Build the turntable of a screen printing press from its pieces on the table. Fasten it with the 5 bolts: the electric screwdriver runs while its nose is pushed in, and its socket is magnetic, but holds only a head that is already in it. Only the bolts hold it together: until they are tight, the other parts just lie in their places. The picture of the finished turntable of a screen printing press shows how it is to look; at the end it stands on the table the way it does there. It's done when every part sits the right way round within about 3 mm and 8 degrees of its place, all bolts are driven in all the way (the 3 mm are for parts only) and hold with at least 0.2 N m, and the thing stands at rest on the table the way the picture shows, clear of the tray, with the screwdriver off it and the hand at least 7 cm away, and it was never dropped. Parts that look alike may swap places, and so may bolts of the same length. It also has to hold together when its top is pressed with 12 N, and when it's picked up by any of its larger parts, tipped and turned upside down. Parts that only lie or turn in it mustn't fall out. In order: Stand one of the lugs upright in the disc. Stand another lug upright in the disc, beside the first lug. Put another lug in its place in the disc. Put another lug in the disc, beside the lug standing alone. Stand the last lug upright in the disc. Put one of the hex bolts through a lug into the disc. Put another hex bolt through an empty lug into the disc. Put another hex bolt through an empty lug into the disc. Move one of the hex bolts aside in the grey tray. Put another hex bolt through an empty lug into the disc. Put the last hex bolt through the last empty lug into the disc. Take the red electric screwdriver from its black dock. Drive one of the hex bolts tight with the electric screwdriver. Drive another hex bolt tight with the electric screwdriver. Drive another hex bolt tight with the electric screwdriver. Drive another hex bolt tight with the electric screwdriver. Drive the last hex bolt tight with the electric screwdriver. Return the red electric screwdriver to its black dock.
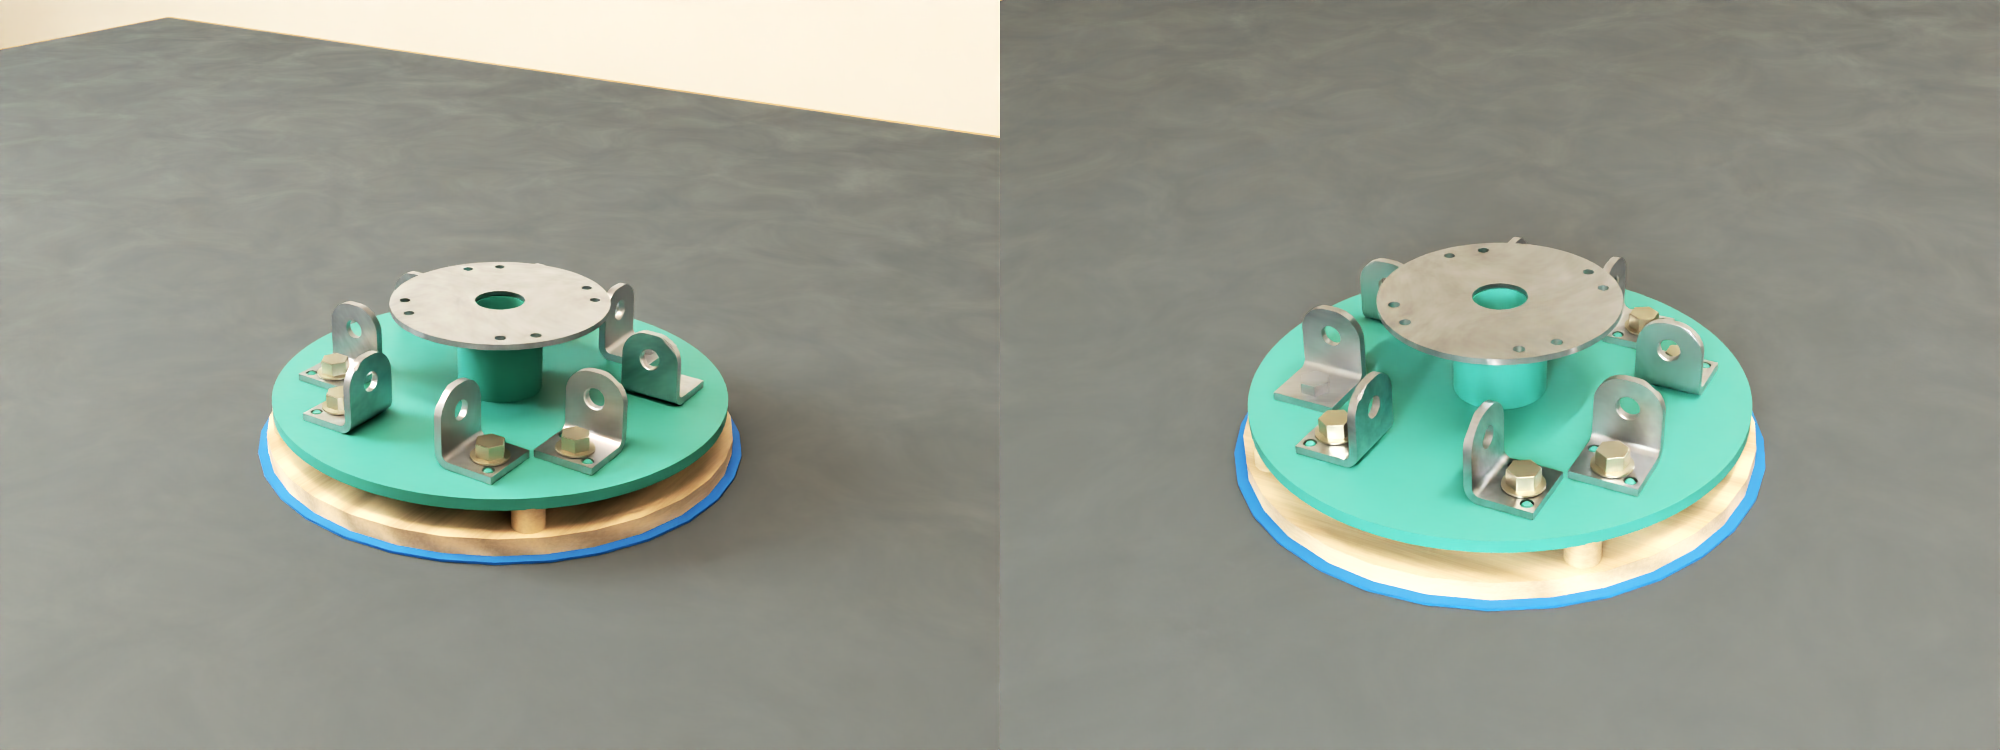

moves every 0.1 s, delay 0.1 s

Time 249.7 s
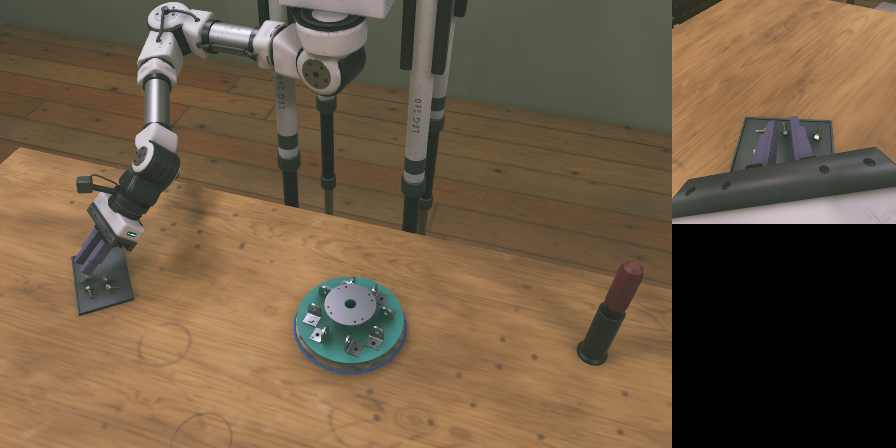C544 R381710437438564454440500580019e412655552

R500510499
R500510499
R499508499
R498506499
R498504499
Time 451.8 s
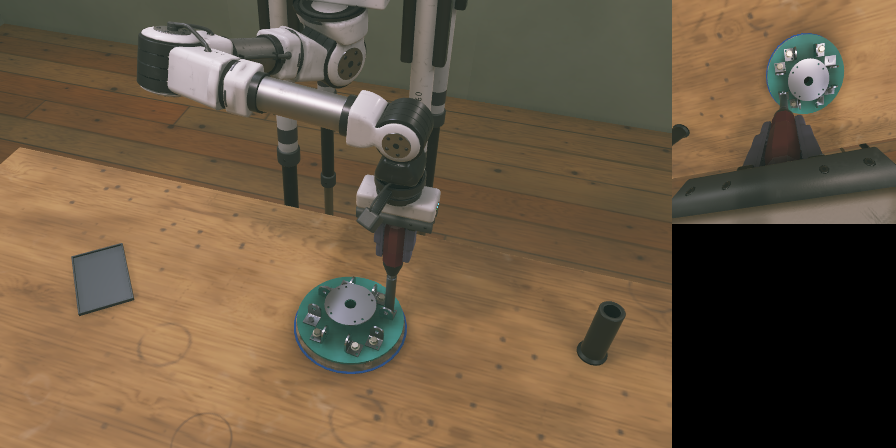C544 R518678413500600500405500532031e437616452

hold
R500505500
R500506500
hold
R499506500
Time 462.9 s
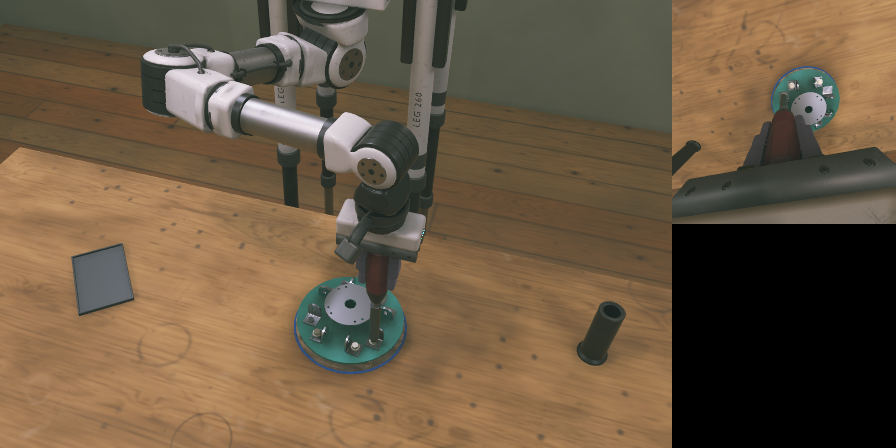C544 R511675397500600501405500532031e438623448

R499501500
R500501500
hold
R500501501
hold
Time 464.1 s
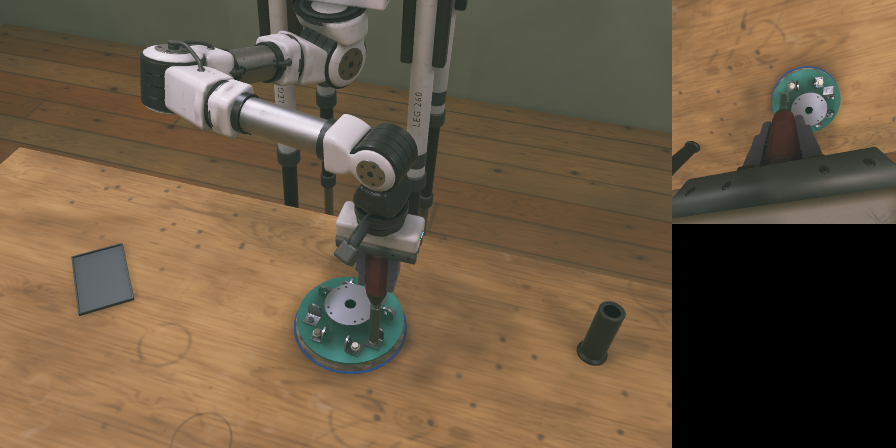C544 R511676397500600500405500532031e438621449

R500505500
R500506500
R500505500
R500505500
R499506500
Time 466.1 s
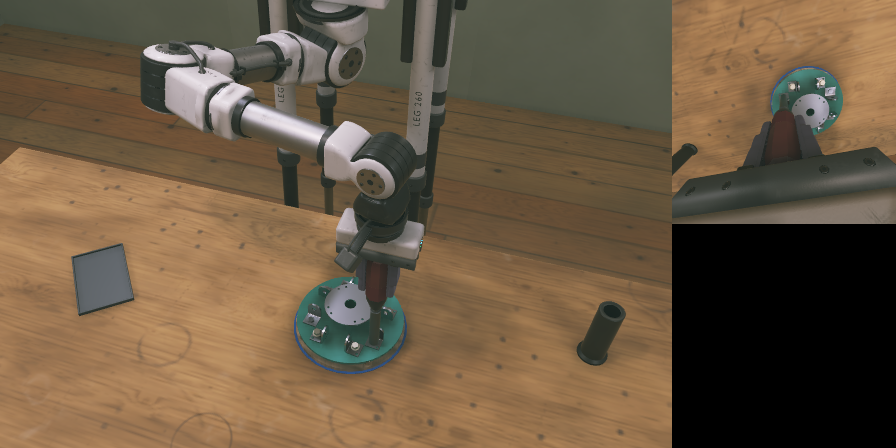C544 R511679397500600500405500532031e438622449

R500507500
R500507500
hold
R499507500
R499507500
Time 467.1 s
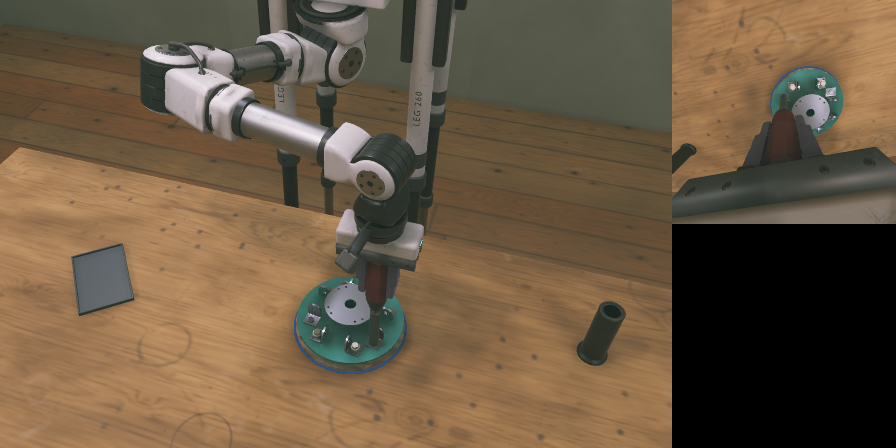C544 R511680397500600500405500531032e438622449

hold
hold
hold
Re506473507
hold
hold
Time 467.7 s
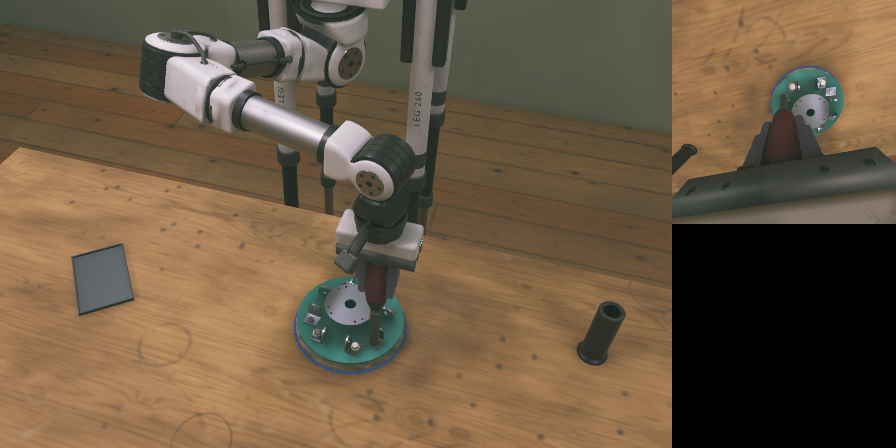C544 R511680397501600500405501532031e438618450

hold
hold
hold
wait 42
R500506500
R500500500e498508498
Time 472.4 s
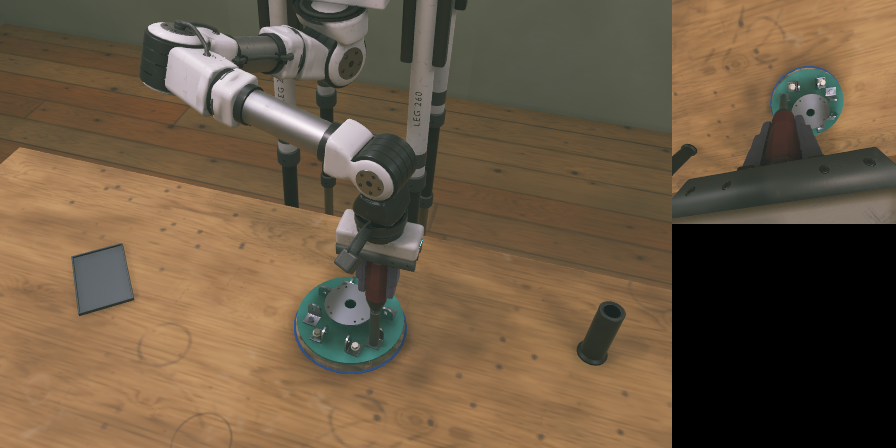C544 R511680397500600500405500532031e439615451

R499493500e496512497
R499486500
R497482499
R490483496
R482489493
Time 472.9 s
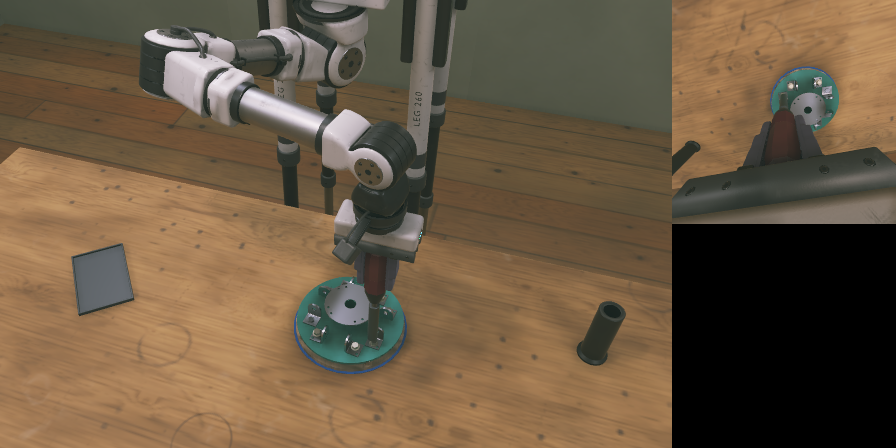C544 R510674397500600501405500532031e438616450

R482497493
R487503496
hold
R498501499
hold
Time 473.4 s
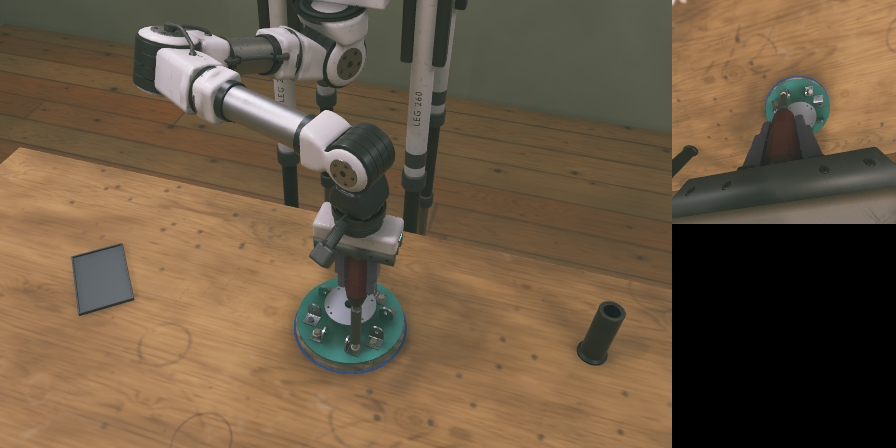C544 R504674394500600501405500532031e436617453

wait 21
R500501500
R500503500
R500503500
R500502500
R500502500
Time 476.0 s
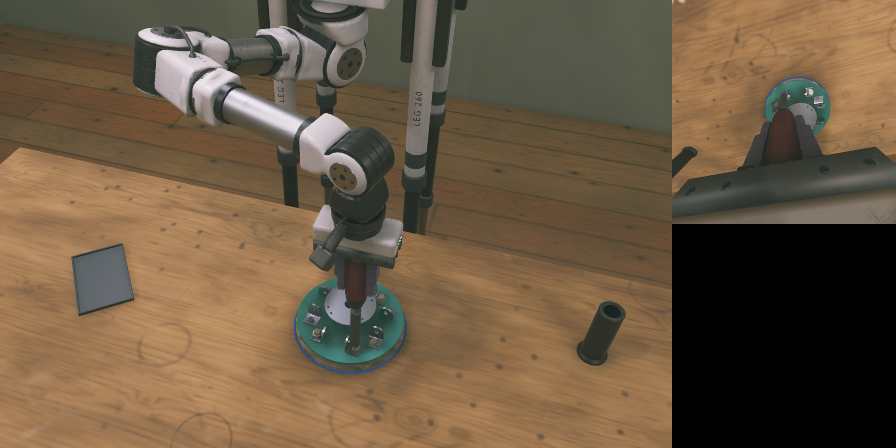C544 R504675394500600501405500532031e435617453

R500502500
R500501501
R500501501
hold
R501501500500500500500
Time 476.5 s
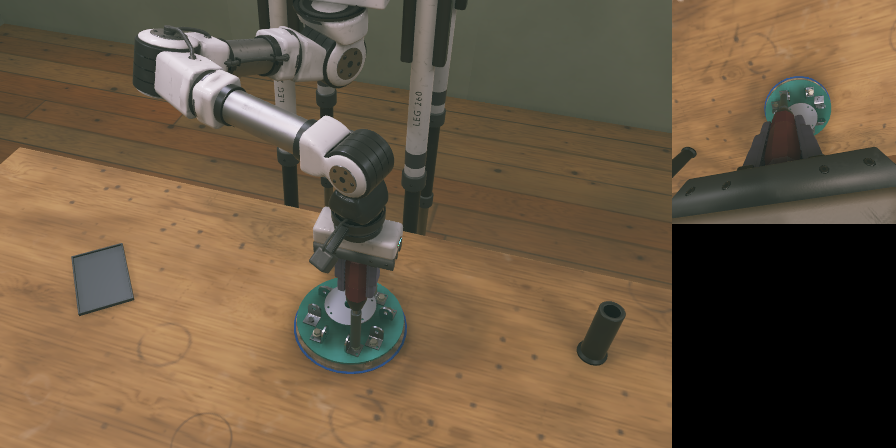C544 R504676394500600501405500532031e435618453

hold
hold
hold
hold
Re501494503
hold
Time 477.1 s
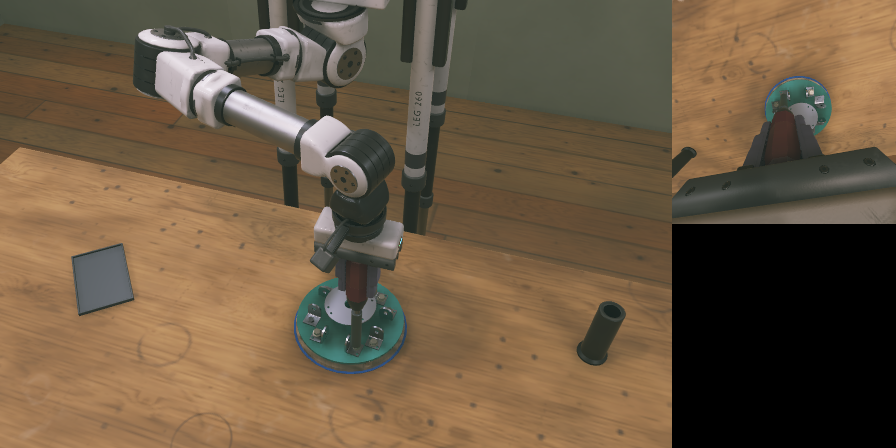C544 R504676394500600501405500532031e435618452

R500502500
R500505500
R500506500
R500505500
R500505500
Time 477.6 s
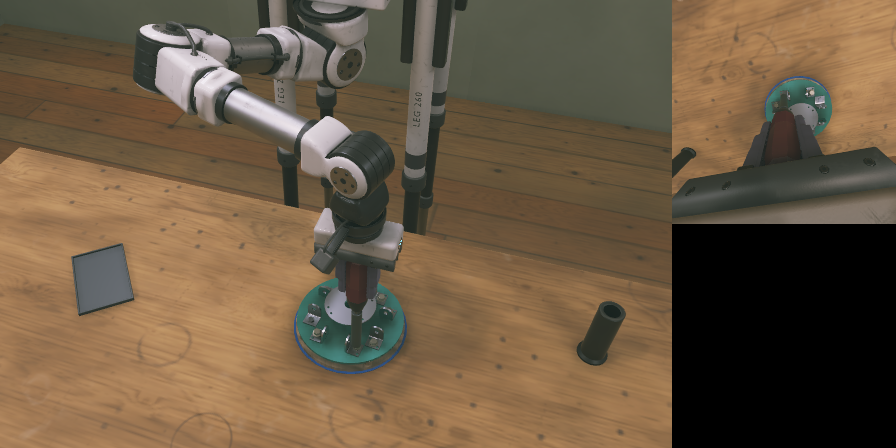C544 R504677394500600500405500532031e436616453

R499506500
R500505500
R500504500
R500505500
R499506500
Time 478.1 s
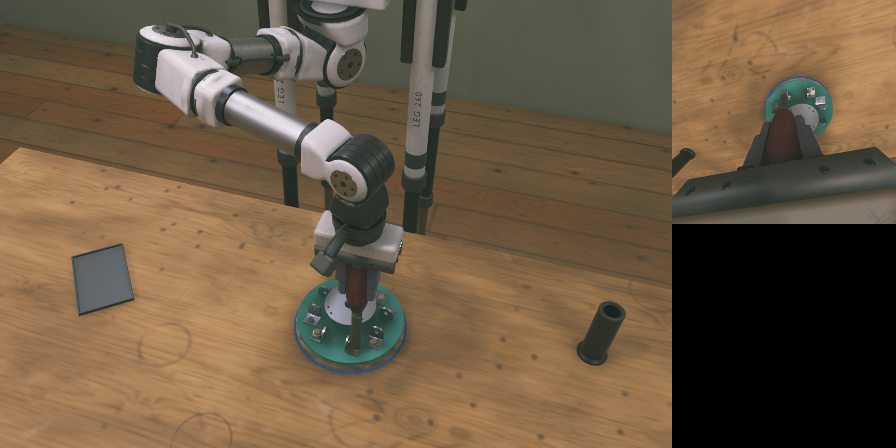C544 R504678394500600500405500532031e436617453

R499506500
R500506500
R500506500
R500507500
hold
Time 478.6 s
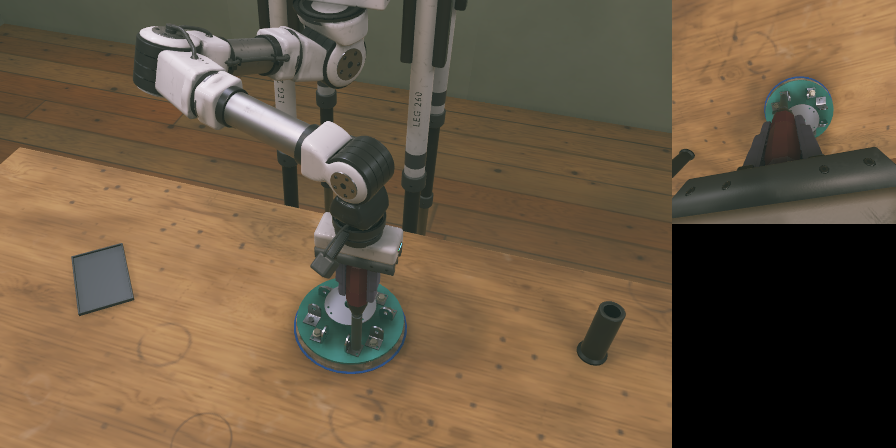C544 R504679394500600500405500532031e436617453

R499507500
R499507500
hold
R500508500
hold
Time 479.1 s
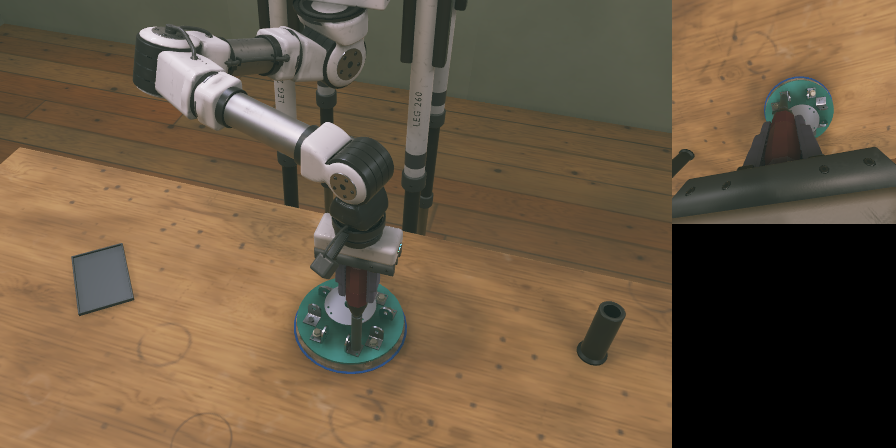C544 R504679394501600500405500532031e435617453

hold
hold
hold
R499507500
hold
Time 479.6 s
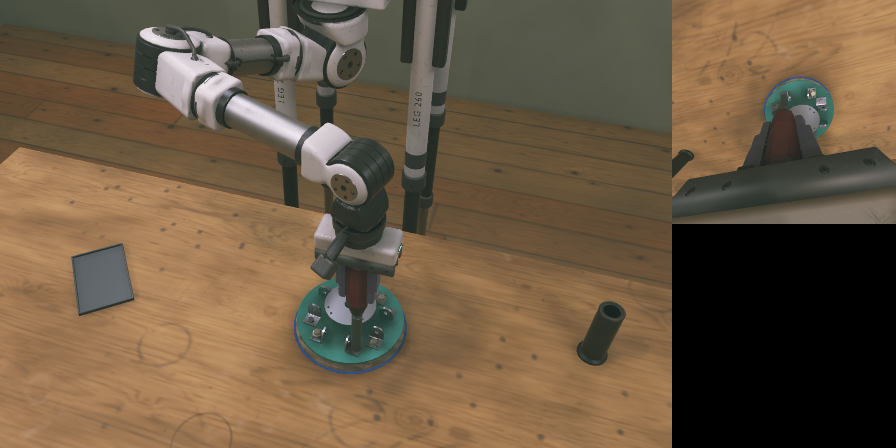C544 R504680394500600500405500532031e436617453

R500508500
hold
hold
hold
R499507500
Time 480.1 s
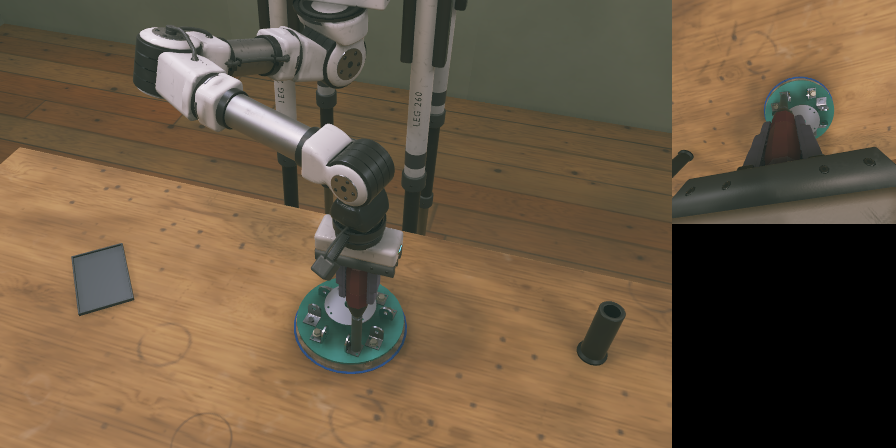C544 R504680394500600500405500532031e436618452

hold
hold
hold
hold
Re506483504
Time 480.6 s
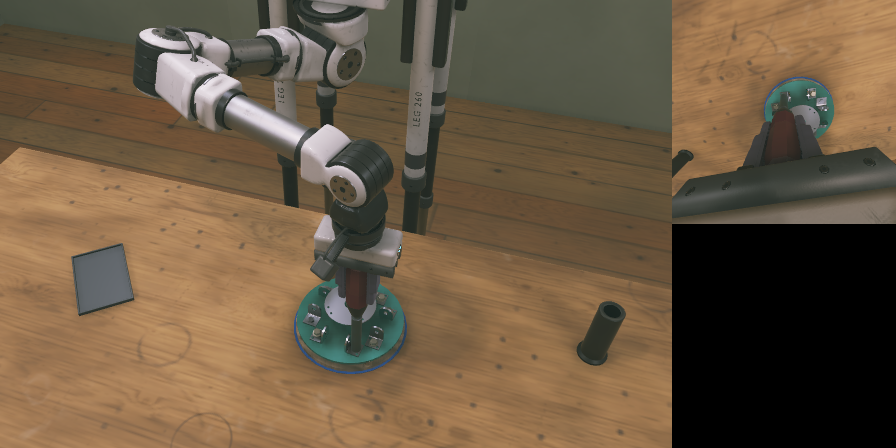C544 R504680394501600500405500532032e435618453

hold
hold
hold
hold
hold
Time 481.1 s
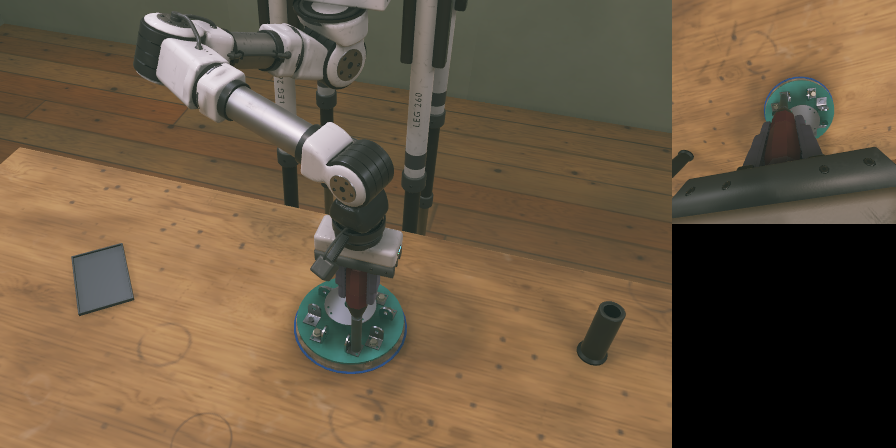C544 R504680394501600500405500532032e437613454

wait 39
R500504500
R500497500e497508498
R500489500e495513497
R500483499e495514496
R498477500e497509498
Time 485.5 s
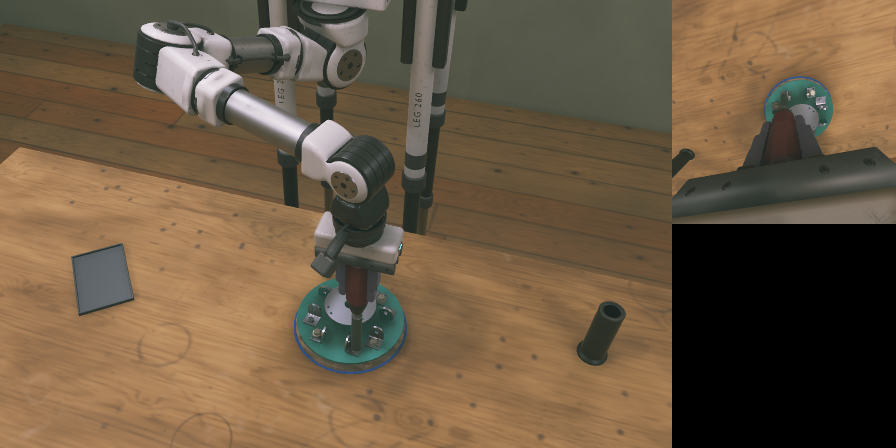C544 R504678394500600501405500532032e436616453

R494477503
R487482506
R478489510
R472497514
R471503514
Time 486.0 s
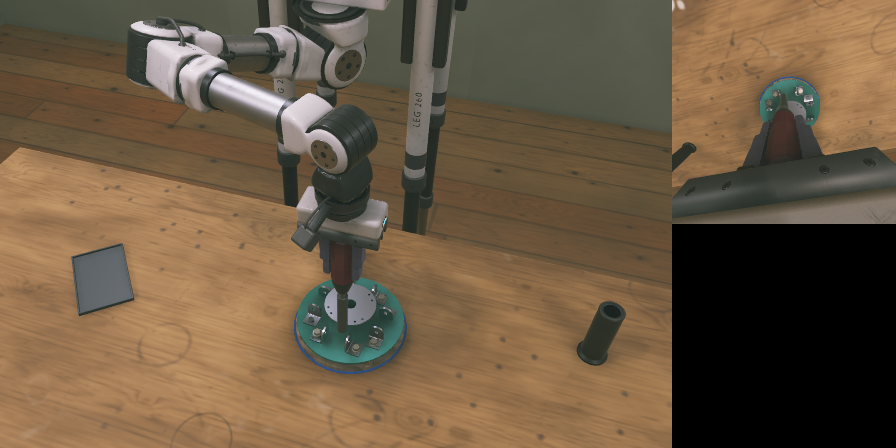C544 R497669397500600500405500532032e432616457

R475507512
R485511507
R494512503
R498507501
hold
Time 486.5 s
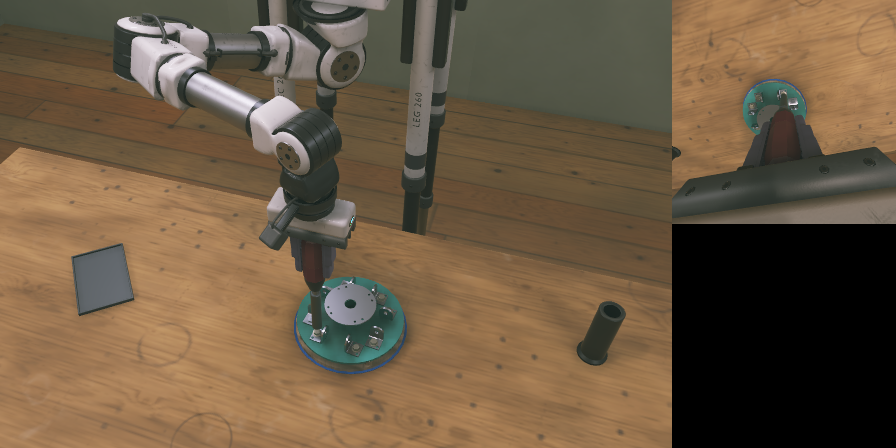C544 R488674401500600501405500532032e425619465

R500499500
hold
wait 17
R500500500
R500501499
R500502499
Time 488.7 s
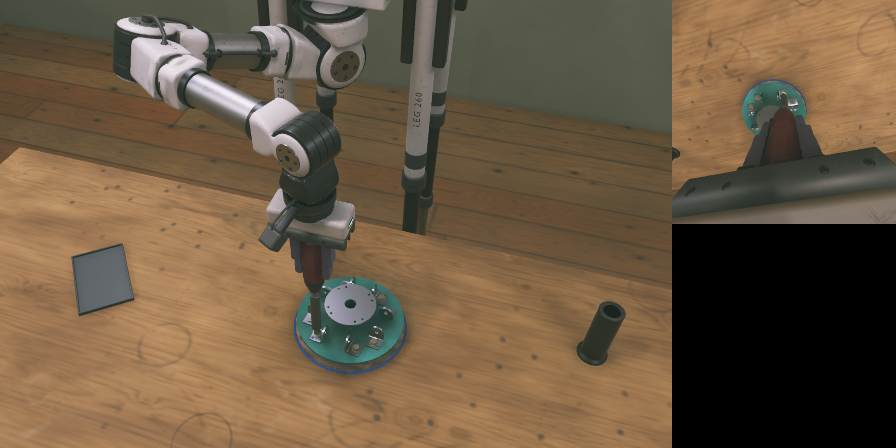C544 R488674401500600501405500532032e424619465

R500503499
hold
R500502500
hold
R500501501
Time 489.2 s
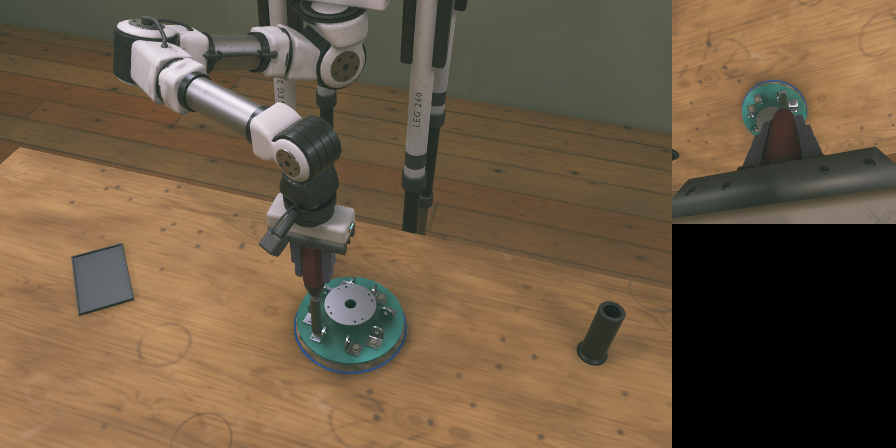C544 R488676401500600501405500532032e424620464

R500501501
R500501501
R500501501
hold
hold
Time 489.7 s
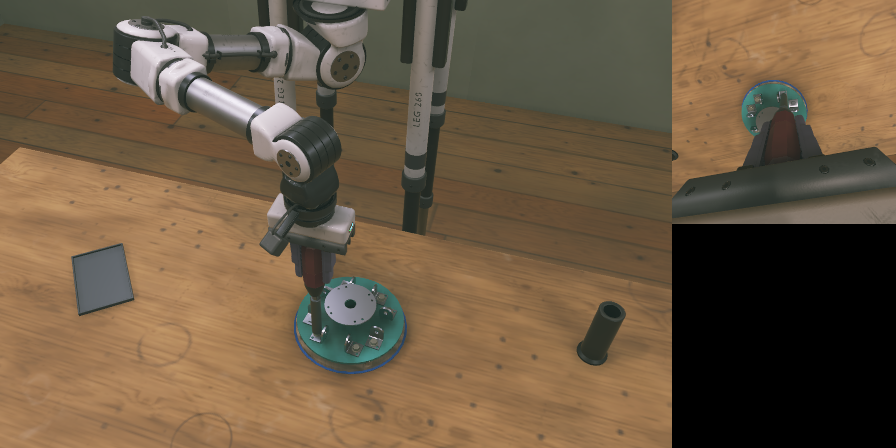C544 R488676401500600500405500532032e424620465

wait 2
Re502492502
hold
R500503501
R500505500501500500500
R500505500
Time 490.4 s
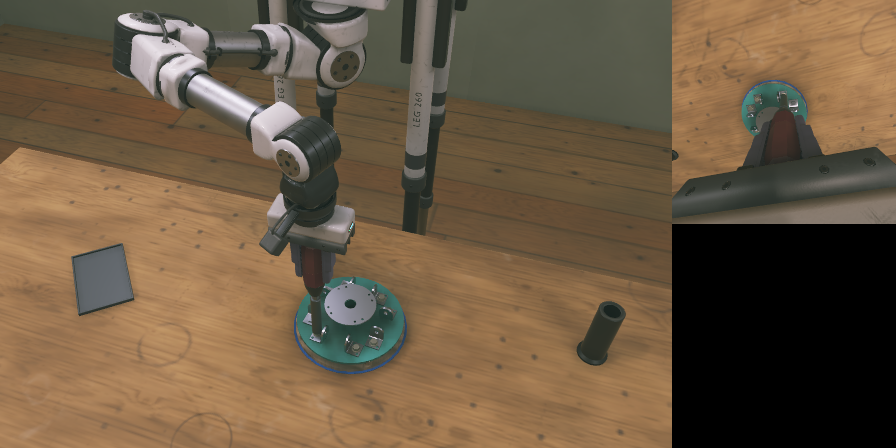C544 R488676401500600500405500532032e425618465

R500505500
R500506501
R500504500
R500504500
R500505500
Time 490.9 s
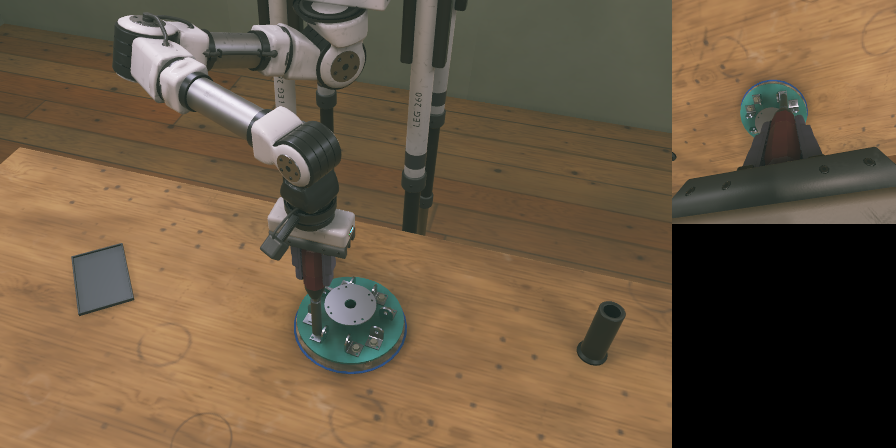C544 R488678401500600501405500532031e425618465

R500505500
R500506500
hold
R500506500
hold
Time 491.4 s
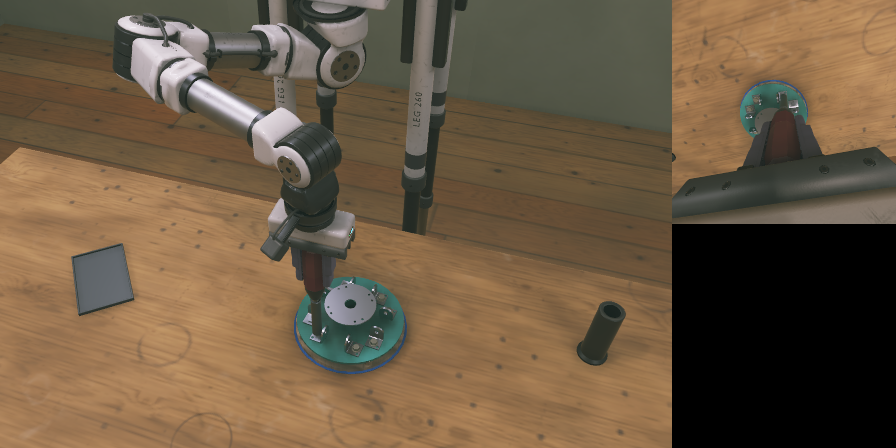C544 R488679402500600501405500532031e424619465

R500507500
hold
hold
hold
R499507500
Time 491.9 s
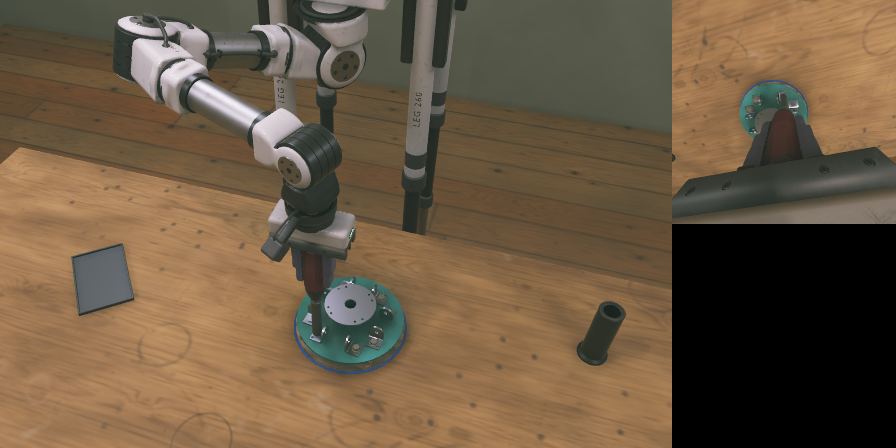C544 R488679402500600500405500532031e424619465

hold
hold
R500507500
hold
hold
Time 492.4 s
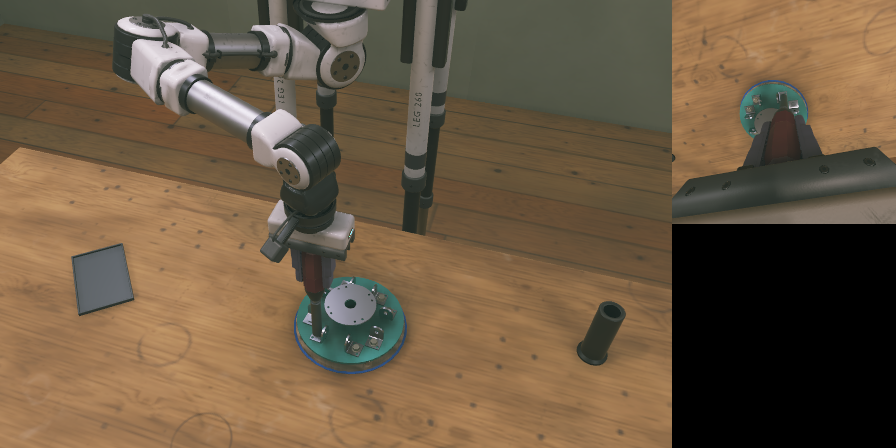C544 R488679402501600500405500532031e424619465

hold
R500507499
hold
hold
R500507500
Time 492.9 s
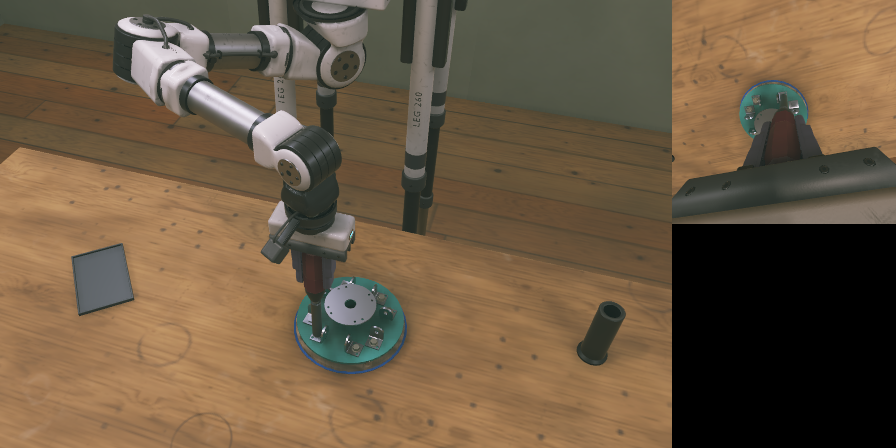C544 R488680401500600501405500532031e424619464

hold
hold
hold
hold
hold
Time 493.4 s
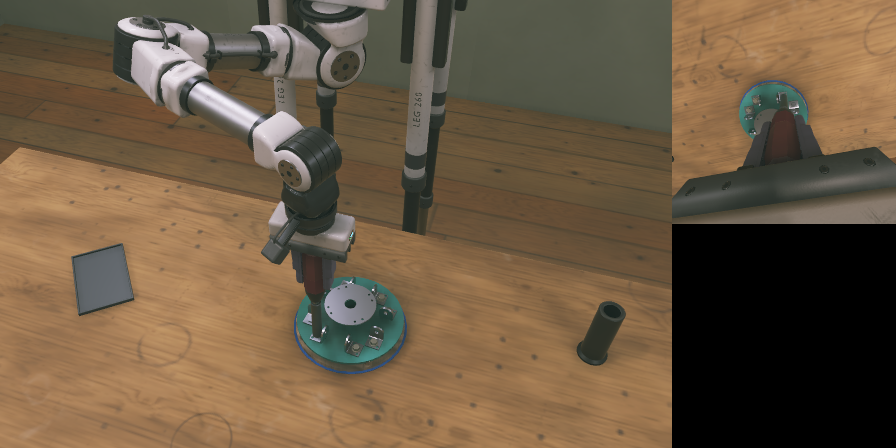C544 R488680402500600501405500532031e424619465

R500506500
Re507476505
hold
hold
hold
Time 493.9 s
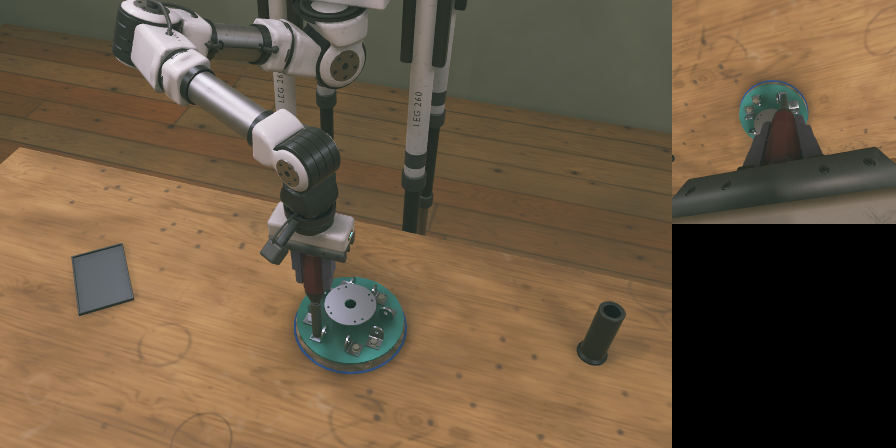C544 R488680402501600500405500532031e426613466

hold
hold
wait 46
R500502500e498505499
R500493500e496510499
R500482500e495513498
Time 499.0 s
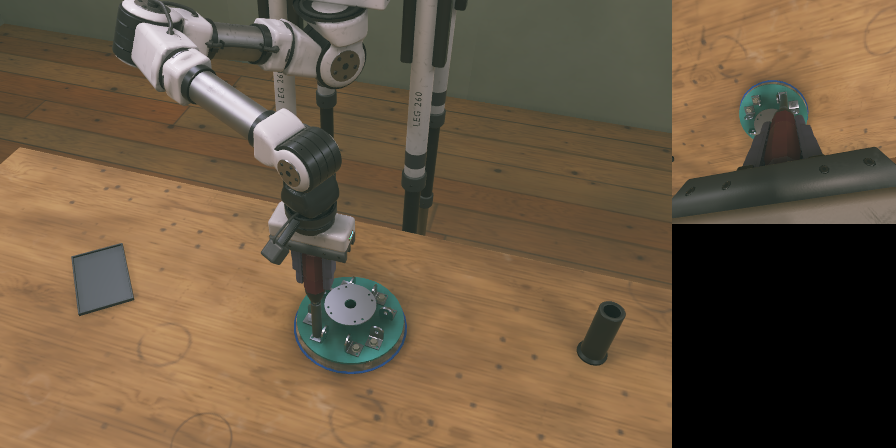C544 R488680401500600501405500532031e426613466

R500470501e496512498
R509465500
R527474498
R543484497
R550488497e527494472
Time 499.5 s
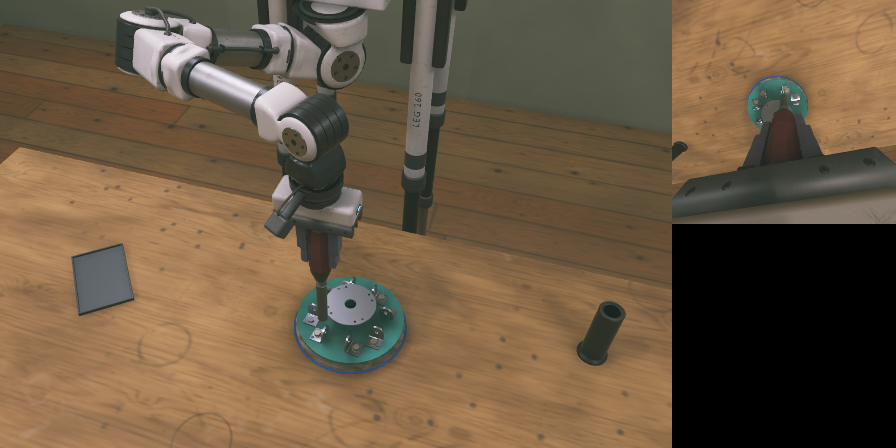C544 R493667401501600501405500532031e428615463

R552488497e528506467
R553488496e531507466
R553490496
R552490497
R551490498
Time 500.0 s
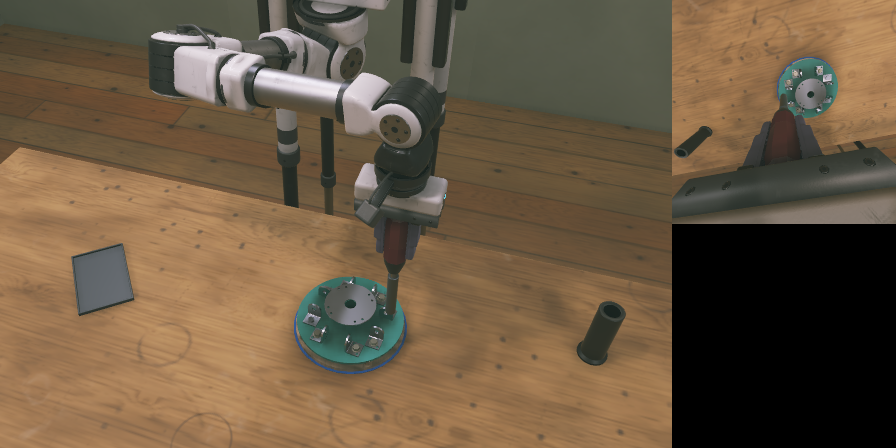C544 R520662400500600501405500532031e444615446

R551490497499500499500
R551489496
R551488495
R551488496
R551489497
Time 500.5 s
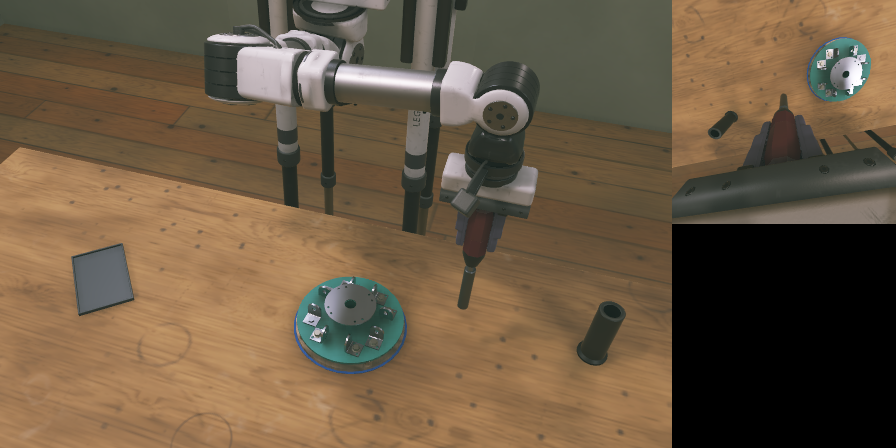C544 R547656398501600501405500532031e467610436

R551490498
R551490497
R551491496
R551491496
R550492497
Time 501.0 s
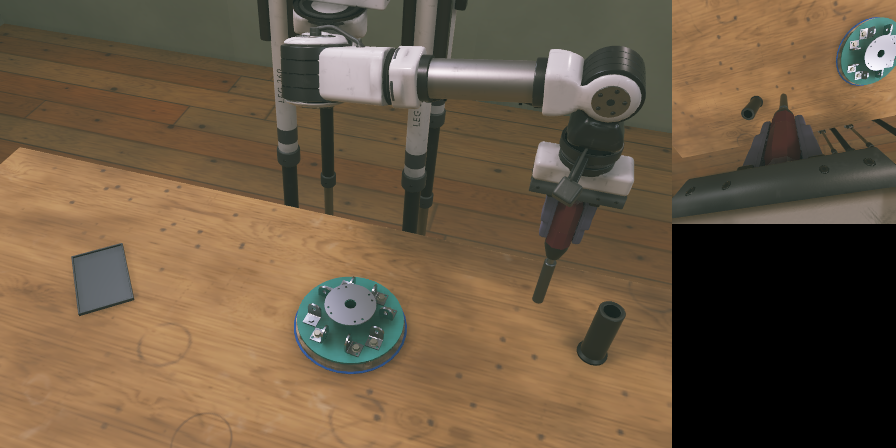C544 R575651396501600501405500532031e493609432

R549492497
R544496497
R533503498
R521509498
R509514499
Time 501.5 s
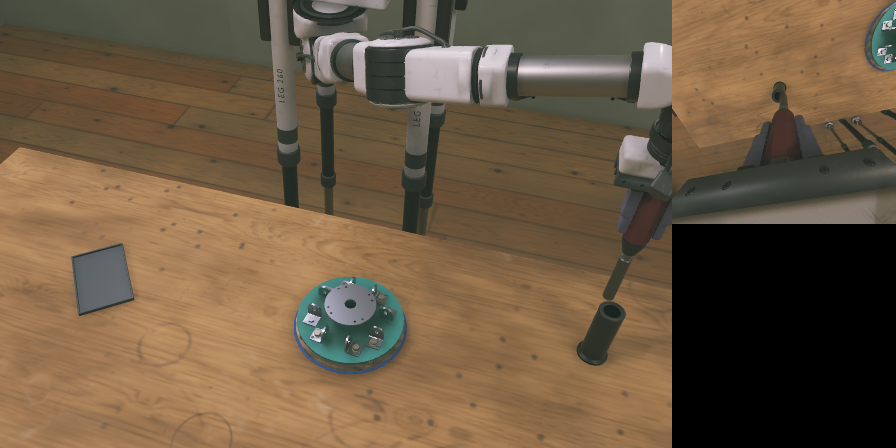C544 R598649396501600501405500532031e520612435

R502514500
hold
hold
R500498500
hold
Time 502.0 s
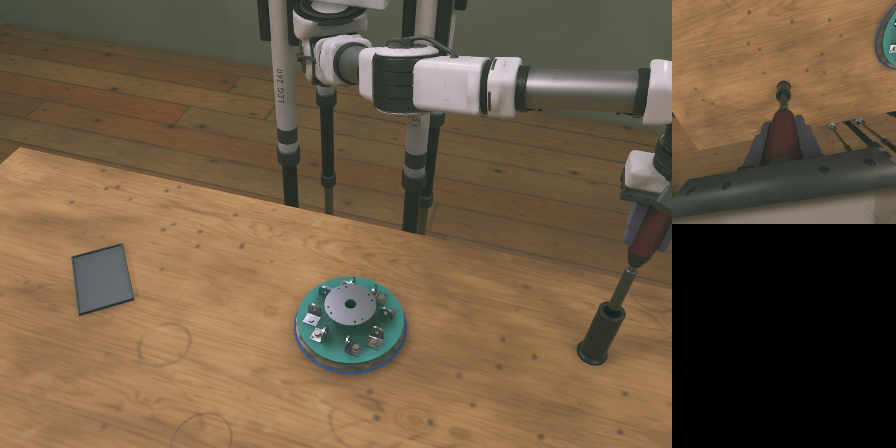C544 R601654395501600500405501532031e521614435

hold
R500499500
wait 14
R500501500
R500506500
R500512500
R500520500
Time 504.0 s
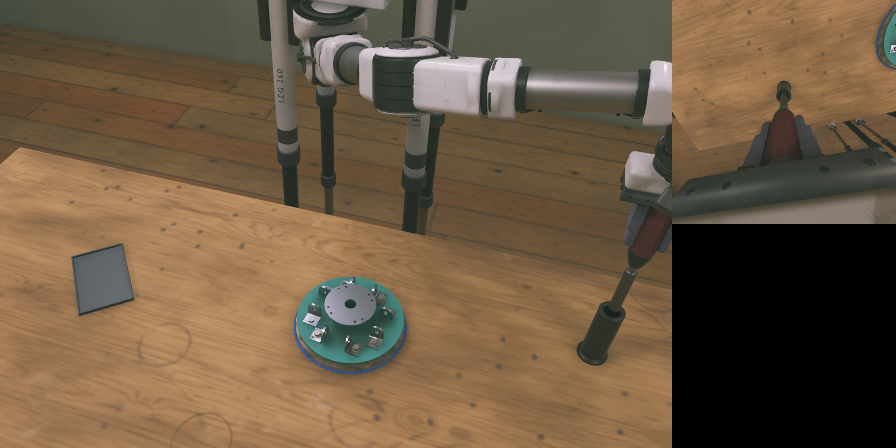C544 R601655395501600500405501532031e521614434

R500526500
R500528499
R500528499
R500528500
R500526501
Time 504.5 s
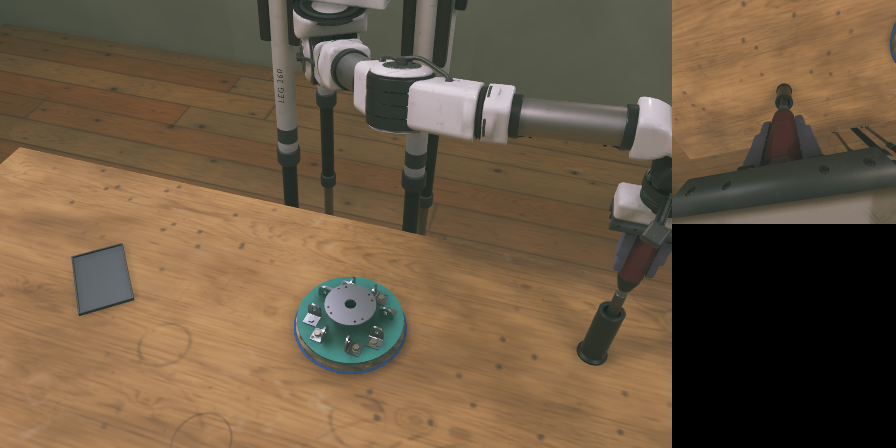C544 R601670395501600500405501532031e518621431

R500525501
R501521500
R501516500
R500510500
R500507501499501500500
